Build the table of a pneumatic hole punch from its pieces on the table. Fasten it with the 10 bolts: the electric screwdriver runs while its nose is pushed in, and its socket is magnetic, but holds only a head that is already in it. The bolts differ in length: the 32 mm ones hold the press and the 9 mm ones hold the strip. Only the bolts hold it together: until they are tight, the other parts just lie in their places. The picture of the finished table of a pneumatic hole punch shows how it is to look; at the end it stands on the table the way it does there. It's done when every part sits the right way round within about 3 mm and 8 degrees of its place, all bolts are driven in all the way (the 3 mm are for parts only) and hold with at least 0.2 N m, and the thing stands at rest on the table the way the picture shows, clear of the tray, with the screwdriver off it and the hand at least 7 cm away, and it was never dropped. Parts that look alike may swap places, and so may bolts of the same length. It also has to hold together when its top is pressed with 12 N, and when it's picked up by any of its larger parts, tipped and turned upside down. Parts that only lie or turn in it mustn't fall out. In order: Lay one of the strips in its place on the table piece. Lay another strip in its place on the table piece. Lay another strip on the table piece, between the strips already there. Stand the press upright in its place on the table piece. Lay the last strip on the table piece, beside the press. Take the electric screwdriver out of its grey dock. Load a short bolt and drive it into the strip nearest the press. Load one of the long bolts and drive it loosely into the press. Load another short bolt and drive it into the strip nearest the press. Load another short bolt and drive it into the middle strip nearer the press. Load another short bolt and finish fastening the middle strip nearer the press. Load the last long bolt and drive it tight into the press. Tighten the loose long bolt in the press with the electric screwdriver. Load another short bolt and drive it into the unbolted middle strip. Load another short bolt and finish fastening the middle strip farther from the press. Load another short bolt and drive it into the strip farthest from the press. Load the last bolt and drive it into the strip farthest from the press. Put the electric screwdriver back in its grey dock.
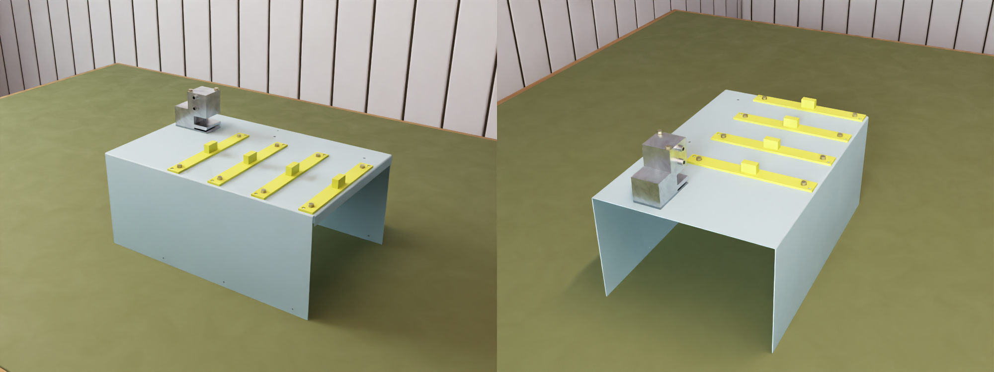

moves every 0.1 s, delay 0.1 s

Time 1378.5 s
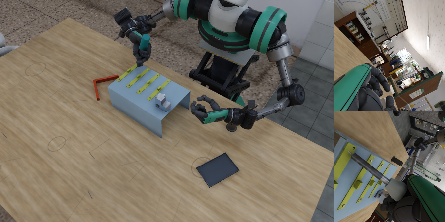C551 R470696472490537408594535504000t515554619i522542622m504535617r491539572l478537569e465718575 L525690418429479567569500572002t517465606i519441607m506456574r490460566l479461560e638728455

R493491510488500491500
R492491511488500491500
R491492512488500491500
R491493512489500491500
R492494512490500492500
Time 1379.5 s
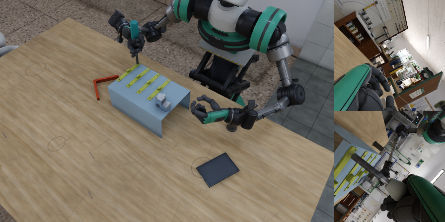C551 R464690481495509401599514496000t515554619i522542622m504535617r491539572l478537569e478731580 L525690418429479567569500572002t517465606i519441607m506456574r490460566l479461560e638728455

hold
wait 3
R500500501
R500502501
R500504501
R500504501
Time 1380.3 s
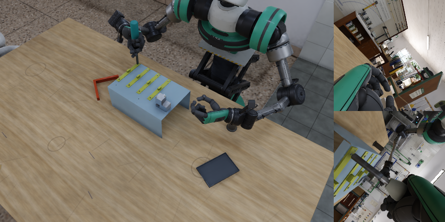C551 R464690481495509401599514496000t515554619i522542622m504535617r491539572l478537569e478731580 L525690418429479567569500572002t517465606i519441607m506456574r490460566l479461560e638728455

R500503501
hold
R500503501
hold
hold
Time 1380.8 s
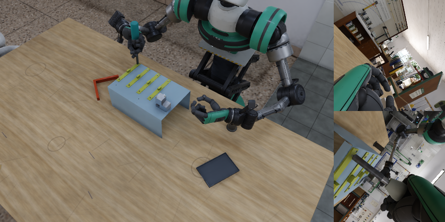C551 R464690481495510401599514496000t515554619i522542622m504535617r491539572l478537569e478731581 L525690418429479567569500572002t517465606i519441607m506456574r490460566l479461560e638728455

hold
hold
hold
hold
R500503502
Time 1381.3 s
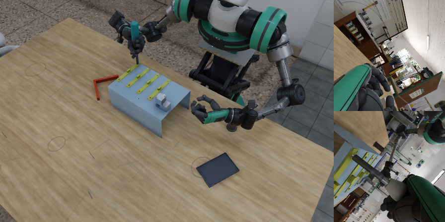C551 R464691481495510401599514496000t515554619i522542622m504535617r491539572l478537569e478731581 L525690418429479567569500572002t517465606i519441607m506456574r490460566l479461560e638728455

hold
hold
hold
hold
R500503501
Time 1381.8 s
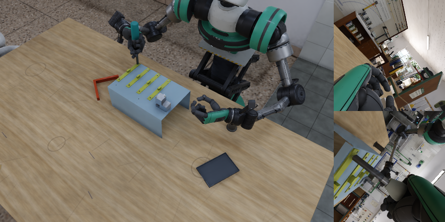C551 R464691481495510401599514496000t515554619i522542622m504535617r491539572l478537569e478732581 L525690418429479567569500572002t517465606i519441607m506456574r490460566l479461560e638728455

hold
hold
hold
hold
hold
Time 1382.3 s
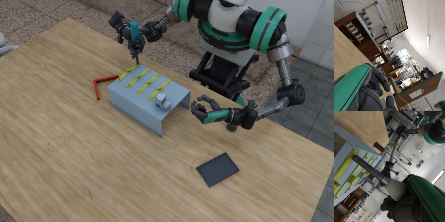C551 R465691481495510401599514496000t515554619i522542622m504535617r491539572l478537569e478732581 L525690418429479567569500572002t517465606i519441607m506456574r490460566l479461560e638728455

R500503502
hold
R500503501
hold
hold
